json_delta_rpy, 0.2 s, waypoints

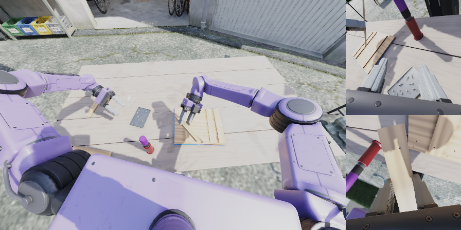R 396 18 919, -68 20 -71, 27 -82 -50, 37. L 394 384 928, -30 -82 -48, -55 56 -62, 58. Base. Camera 116 15 1465, 49 11 -86, 22 -97 0

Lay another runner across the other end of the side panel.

{"right": {"position": {"x": 1.2, "y": -0.5, "z": -6.8}, "rotation": {"roll": -1.2, "pitch": -2.9, "yaw": 11.5}, "grip": 0.29}, "left": {"position": {"x": 9.2, "y": 53.7, "z": -5.8}, "rotation": {"roll": 10.4, "pitch": -3.9, "yaw": -4.9}}}
